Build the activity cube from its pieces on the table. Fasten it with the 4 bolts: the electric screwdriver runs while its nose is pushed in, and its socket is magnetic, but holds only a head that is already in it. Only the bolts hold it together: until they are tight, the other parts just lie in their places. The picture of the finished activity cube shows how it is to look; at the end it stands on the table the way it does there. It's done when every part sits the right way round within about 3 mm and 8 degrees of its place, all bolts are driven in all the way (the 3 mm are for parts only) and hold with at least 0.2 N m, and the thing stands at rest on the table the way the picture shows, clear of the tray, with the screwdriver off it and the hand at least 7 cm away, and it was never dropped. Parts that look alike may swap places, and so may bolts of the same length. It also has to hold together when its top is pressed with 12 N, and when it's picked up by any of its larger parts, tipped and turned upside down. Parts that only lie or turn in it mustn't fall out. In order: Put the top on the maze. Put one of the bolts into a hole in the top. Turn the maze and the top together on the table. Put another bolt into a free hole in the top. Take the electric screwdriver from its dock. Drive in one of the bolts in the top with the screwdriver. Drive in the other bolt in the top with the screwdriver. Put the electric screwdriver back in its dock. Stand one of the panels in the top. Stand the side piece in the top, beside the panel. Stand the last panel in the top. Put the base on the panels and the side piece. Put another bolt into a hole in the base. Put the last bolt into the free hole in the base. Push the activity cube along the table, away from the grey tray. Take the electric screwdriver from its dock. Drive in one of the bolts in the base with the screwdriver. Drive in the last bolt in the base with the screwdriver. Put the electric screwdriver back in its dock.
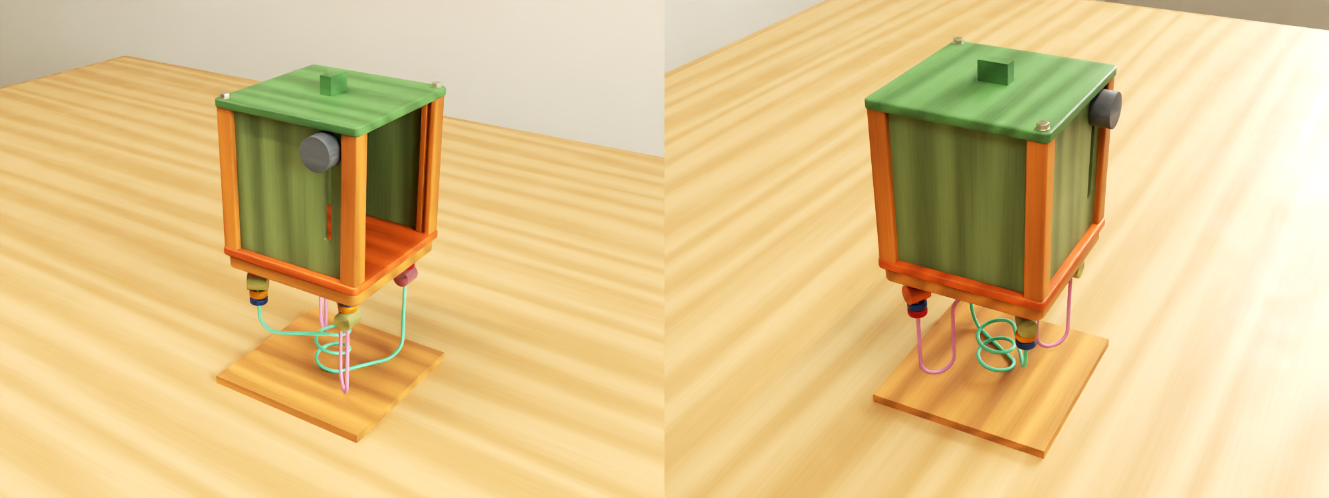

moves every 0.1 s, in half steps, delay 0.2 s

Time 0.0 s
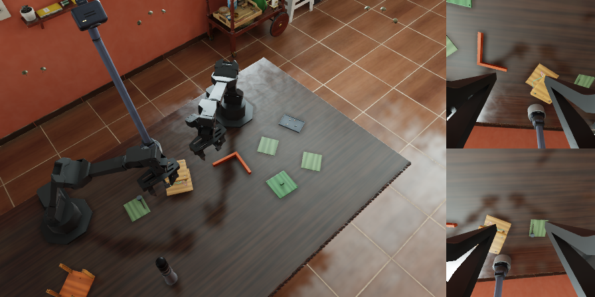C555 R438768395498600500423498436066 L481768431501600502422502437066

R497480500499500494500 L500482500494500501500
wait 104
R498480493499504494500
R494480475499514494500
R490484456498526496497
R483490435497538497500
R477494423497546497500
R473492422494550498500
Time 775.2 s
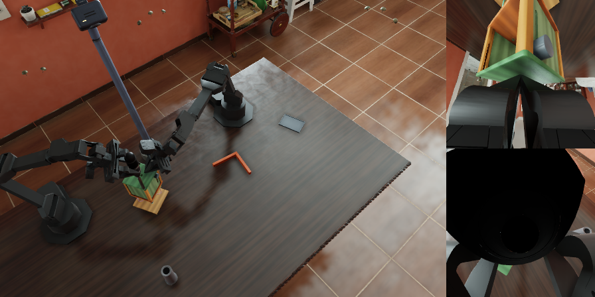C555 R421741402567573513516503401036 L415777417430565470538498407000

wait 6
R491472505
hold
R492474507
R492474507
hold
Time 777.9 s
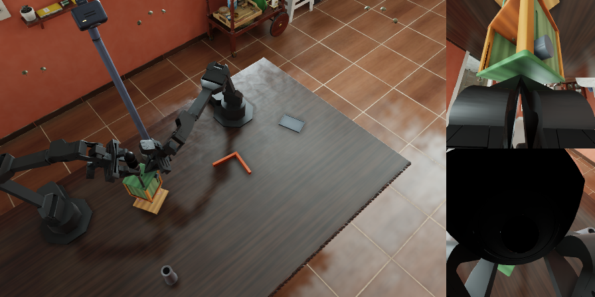C555 R420743404568572514517504401036 L415777417430565470538498407000

R496532492
hold
hold
R495534493 L502512504
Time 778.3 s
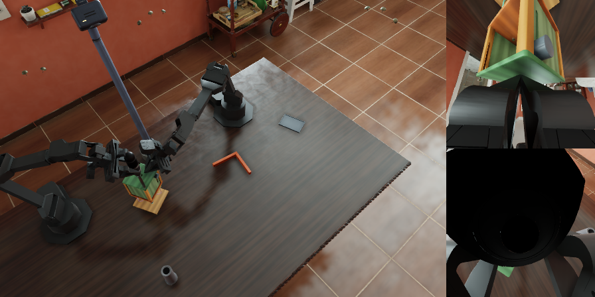C555 R420743403568572514516503401036 L415777417430565470538498407000

hold
R496536499
R495538506
R498538509
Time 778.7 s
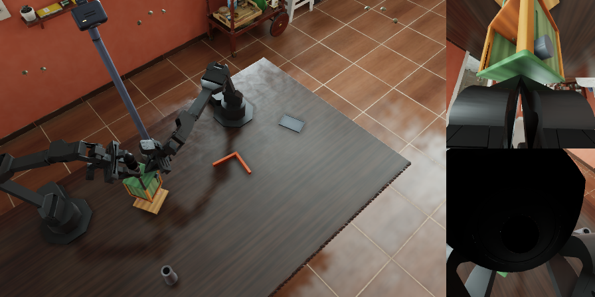C555 R420743401568572511515501401035 L415777417430565470538498407000

R500540503
hold
R499542489
hold
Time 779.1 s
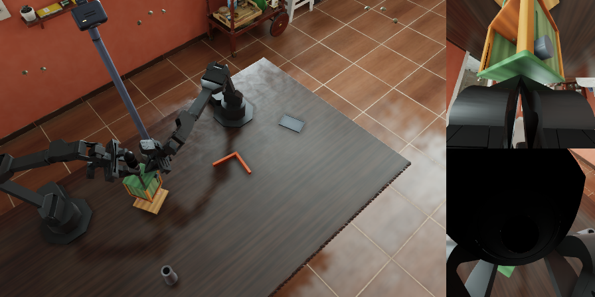C555 R420743404569571514517503401036 L415777417430565470538498407000

hold
hold
hold
hold
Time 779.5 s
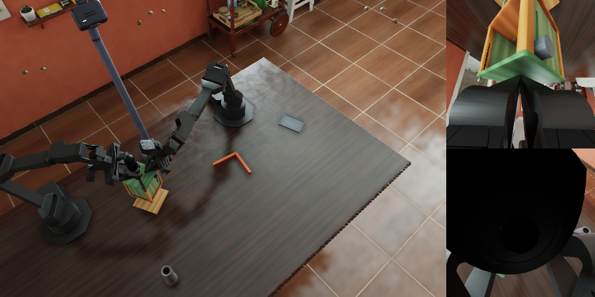C555 R420746401568573511515501401036 L415777418430565470538498407000

hold
R497522513504498508500
hold
hold
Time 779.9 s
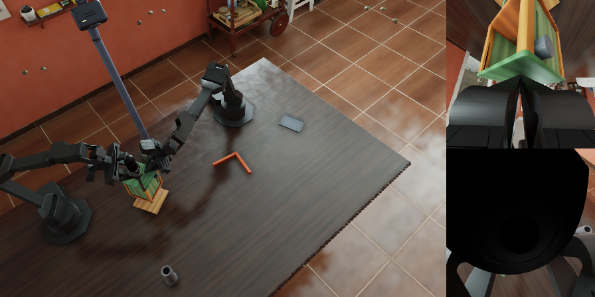C555 R420746401567573511515501401036 L415777418430565470538498407000

hold
hold
hold
hold
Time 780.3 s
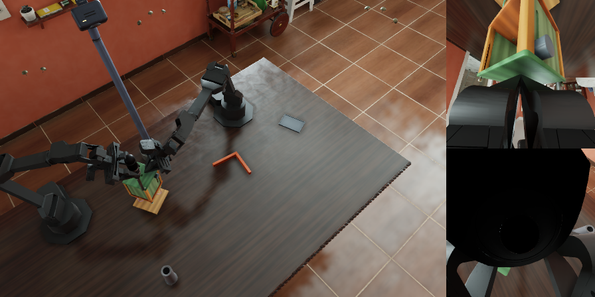C555 R420746402567573512515503401035 L415777418430565470538498407000

hold
hold
hold
hold
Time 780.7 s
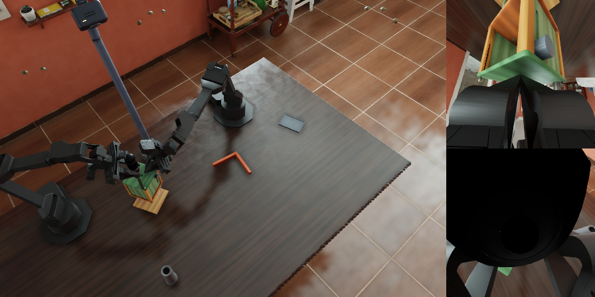C555 R419746403567573513516503401036 L415777418430565470538498407000

hold
hold
hold
hold
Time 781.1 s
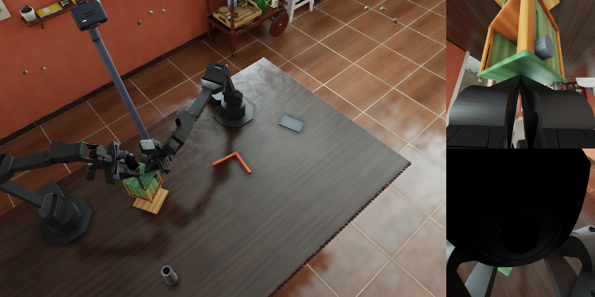C555 R419746403567573513516503401036 L415777418430565470538498407000

hold
hold
hold
hold
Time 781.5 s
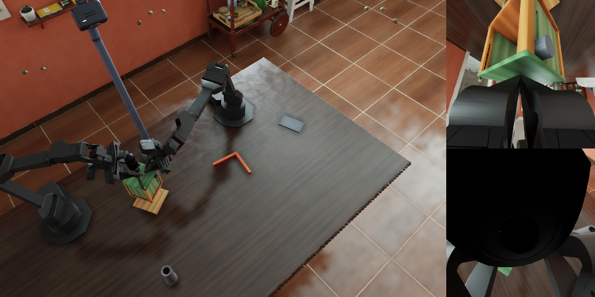C555 R419746403567573513516503401036 L415777418430565470538498407000

hold
hold
hold
hold
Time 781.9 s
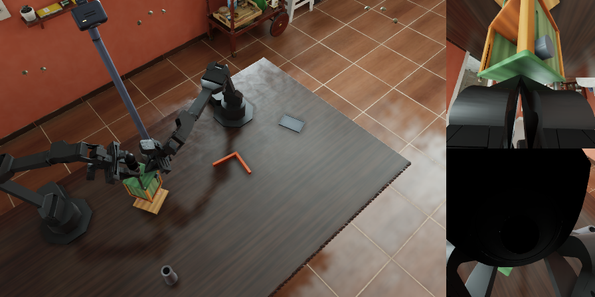C555 R419746403567573513516503401036 L415777418430565470538498407000

hold
hold
hold
hold
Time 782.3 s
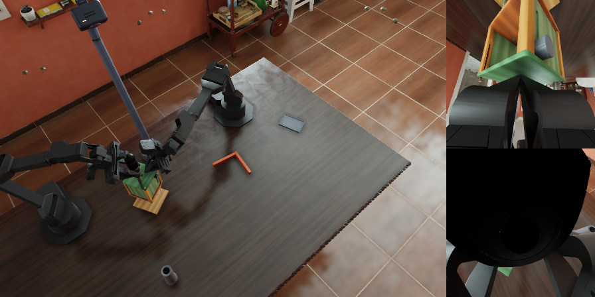C555 R419746403567573513516503401036 L415777418430565470538498407000

hold
hold
hold
hold
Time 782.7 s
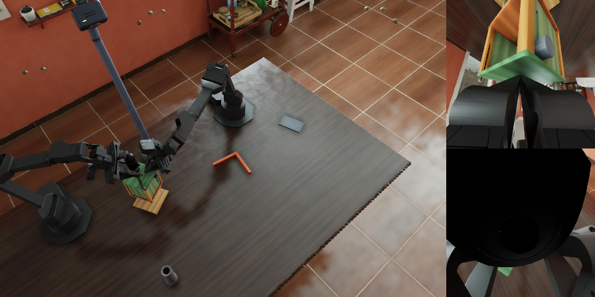C555 R419746403567573513516503401036 L415777418430565470538498407000

hold
hold
hold
hold
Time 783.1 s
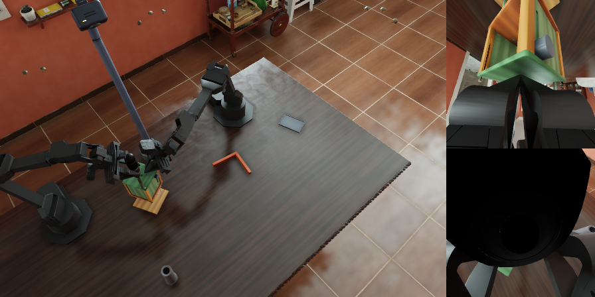C555 R420746403567573513516503401036 L415777418430565470538498407000

hold
hold
hold
hold
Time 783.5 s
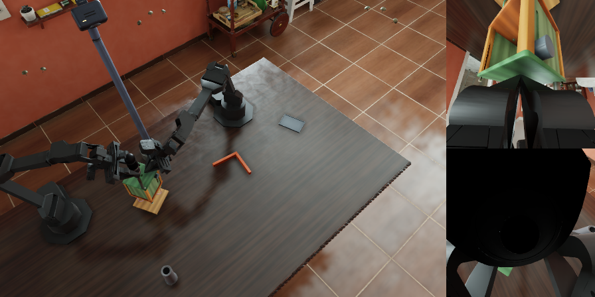C555 R420746403567573513516503401036 L415777418430565470538498407000

hold
hold
R498518496
R497514495496500505500
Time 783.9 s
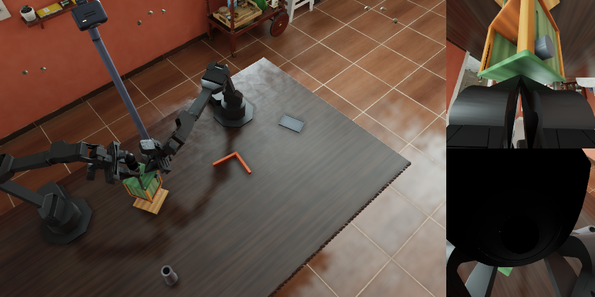C555 R420746403567573513516503401036 L415777418430565470538498407000

R495510496497500503500
R493504497
R491500498497500500500
R490496500498500499500
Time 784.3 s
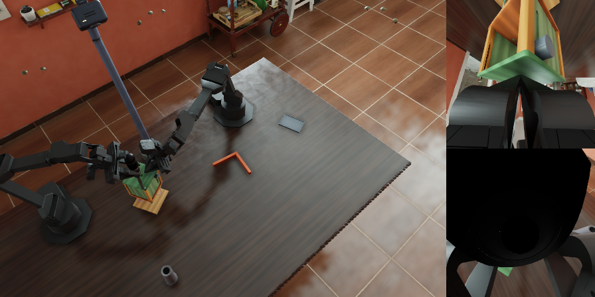C555 R419746403567573513516503401036 L415777418430565470538498407000

R494490501
R502482501500500497500
R497480500499500494500
R492476501499500492500
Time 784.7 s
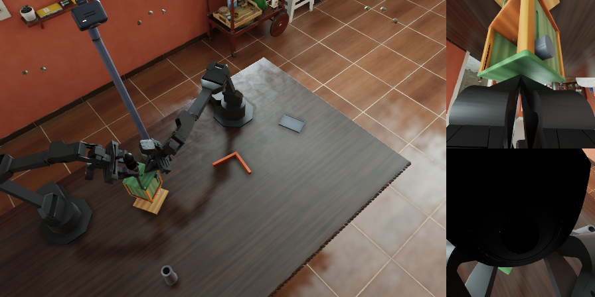C555 R419745403567573513516503401036 L415777418430565470538498407000

R493474502
R497466503
R501464506502500491500
R501462506
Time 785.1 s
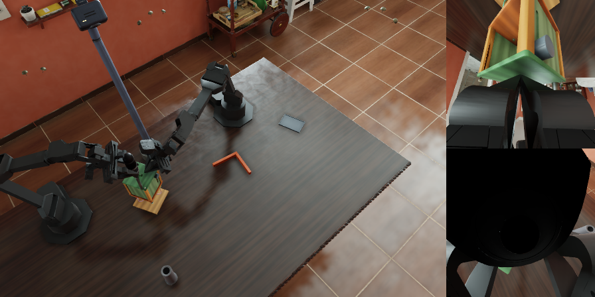C555 R418745403567573513516502401036 L415777418430565470538498407000

hold
hold
hold
hold
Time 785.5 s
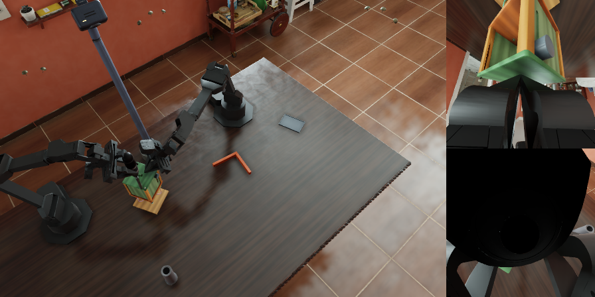C555 R418744403567573513516503401036 L415777418430565470538498407000

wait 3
R501472506
R496474505
R495474503
R499466502
R500458500
R500448500
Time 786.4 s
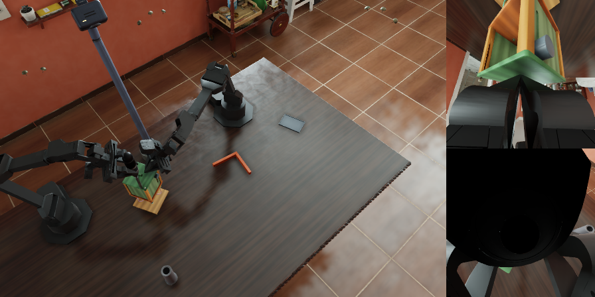C555 R418744403567573513516503401036 L415777418430565470538498407000

R503440500
R506438499
R508440499
R516444500
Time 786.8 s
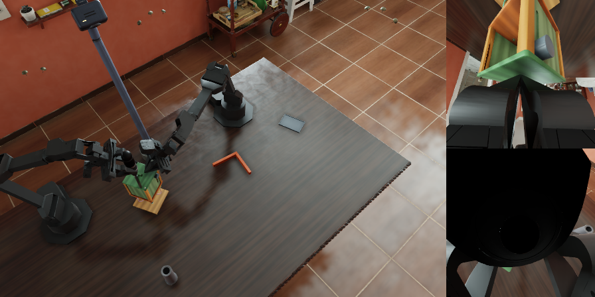C555 R418741403567573513516503401036 L415777418430565470538498407000

R518450499
R518458499
hold
R507466498
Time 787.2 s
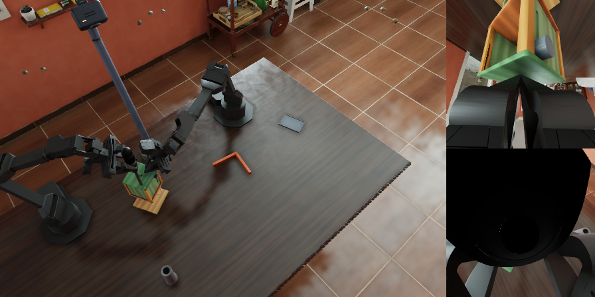C555 R420737404567573513516503401036 L415777418430565470538498407000

hold
hold
hold
hold
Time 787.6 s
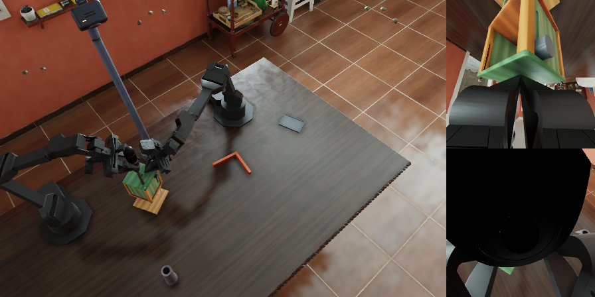C555 R421736404567573513517503401036 L415777418430565470538498407000

hold
hold
hold
hold
hold
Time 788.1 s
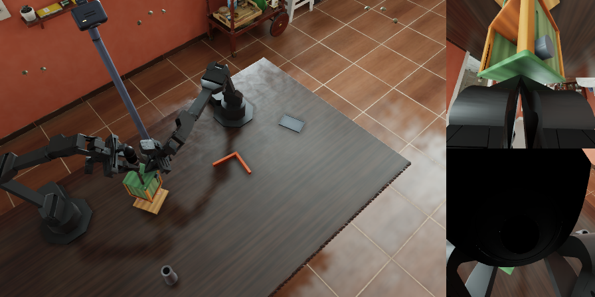C555 R421736404567573513517503401036 L415777418430565470538498407000

hold
hold
hold
hold
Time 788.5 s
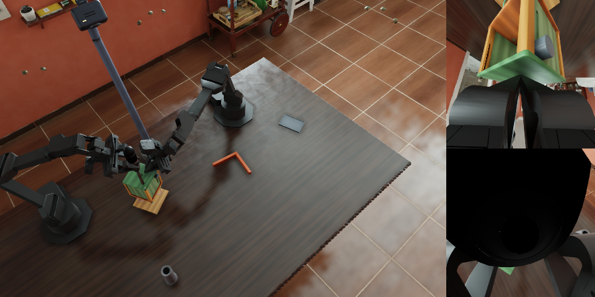C555 R421736404567573513517503401036 L415777418430565470538498407000

hold
hold
hold
hold
hold
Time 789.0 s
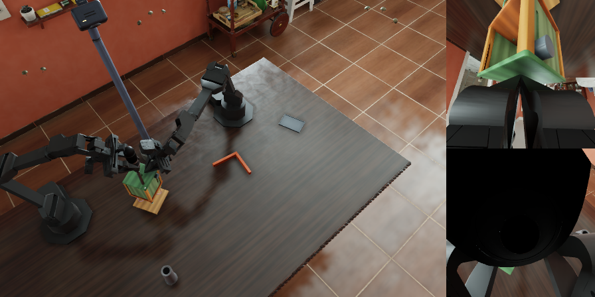C555 R421736404567573513517503401036 L415777418430565470538498407000

hold
hold
hold
hold
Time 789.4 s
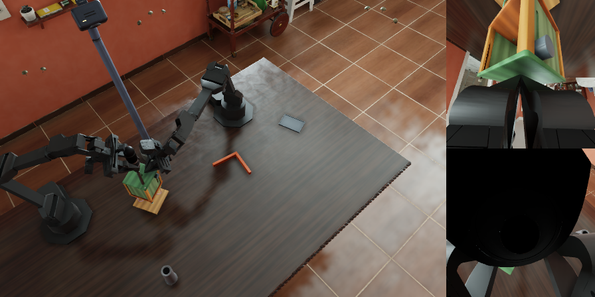C555 R421736404567573513516503401036 L415777418430565470538498407000

hold
hold
hold
hold
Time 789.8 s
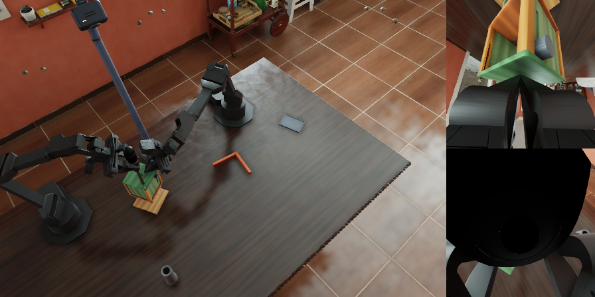C555 R421736404567573513516503401036 L415777418430565470538498407000

hold
hold
hold
hold
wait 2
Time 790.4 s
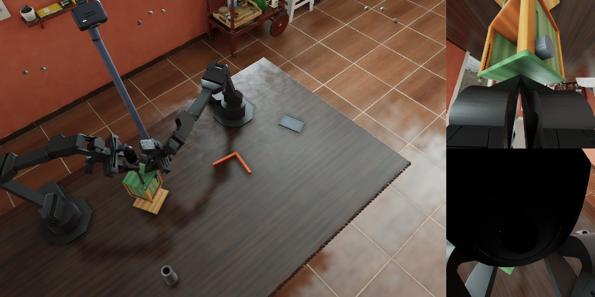C555 R421736404567573513516503401036 L415777418430565470538498407000

hold
hold
hold
hold
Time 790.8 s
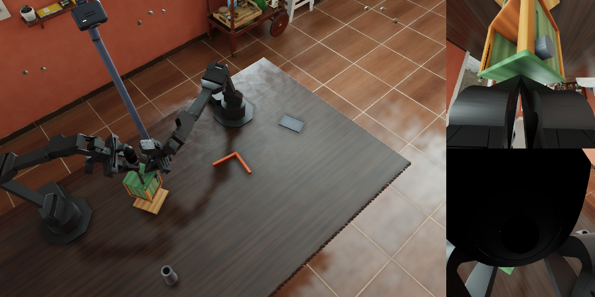C555 R421736404567573513516503401036 L415777418430565470538498407000

hold
R500474497
R497478495
R495484493
R495488493
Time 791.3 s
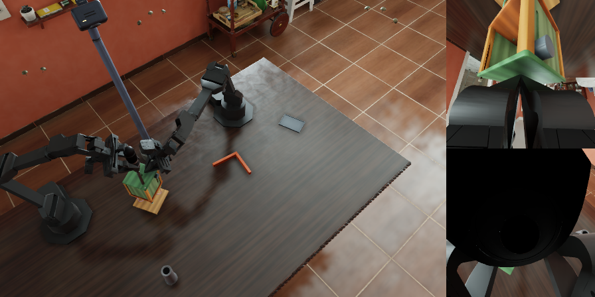C555 R421736404567573513516503401036 L415777418430565470538498407000

R493490492
R493486492
R493484492
R495484493
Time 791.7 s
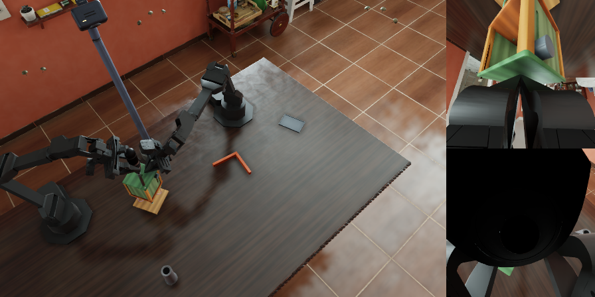C555 R422739403567573513516503401036 L415777418430565470538498407000

R495484493
R495484496
R495482496
hold
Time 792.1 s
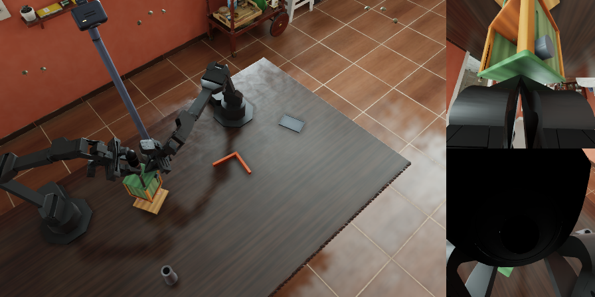C555 R422741403567573513516503401036 L415777418430565470538498407000

hold
hold
hold
hold
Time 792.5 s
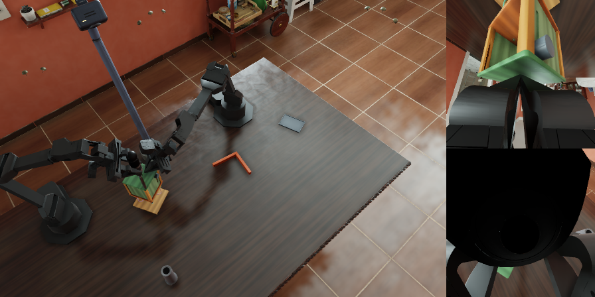C555 R422742403567573513516503401036 L415777418430565470538498407000

hold
hold
hold
hold
hold
